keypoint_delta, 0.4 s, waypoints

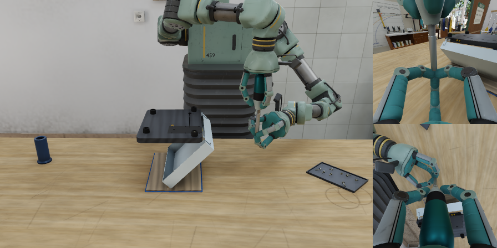R 205 278 868, -1 100 3, -71 2 -71, 23, tips 0 -19 146, 21 9 146, -13 12 146. L 204 385 866, -73 6 -68, -62 -48 62, 0, tips 0 8 132, 7 -4 132, -6 -3 131. Base. Camera 515, 0 37 93, 100 1 0

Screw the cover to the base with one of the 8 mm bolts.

R494500496485500498524501508t502525485i468481477m529481476 L500500500t500498499i497502498m503501499 B500500500
